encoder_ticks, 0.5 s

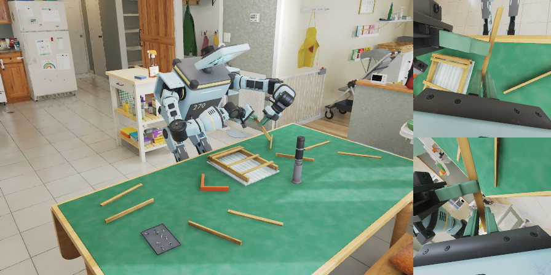R joints 92 27 -63 108 -89 47 -84, 471 82 192, 0 91 -42, -50 -36 -79, 15. L joints 120 24 -89 69 -53 96 -139, 524 84 166, -50 -37 -79, 0 91 -42, 6. Torso joints 356. Base. Camera 1703 -1288 804, -72 59 -37, 63 77 0
3095,2351,1331,3276,1040,2588,1091,15,3417,2316,1036,2832,1448,3138,466,6,356,0,0,2048

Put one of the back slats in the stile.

3095,2351,1330,3276,1040,2588,1092,0,3417,2316,1036,2832,1448,3138,466,36,356,0,0,2048
